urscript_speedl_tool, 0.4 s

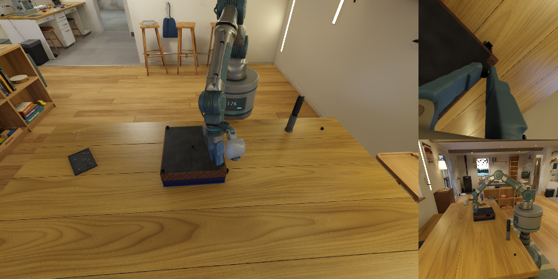R 50 577 517, 13 98 -18, 55 -22 -81, 14. Base. Camera 1467, 1 67 75, 100 -2 0

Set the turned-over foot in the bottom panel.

speedl(in_tool([0.012, 0.037, 0.008, 0.00, 0.00, 0.00]), a=5)
rq_move(226)
set_base([0.000, 0.000, 0.000])
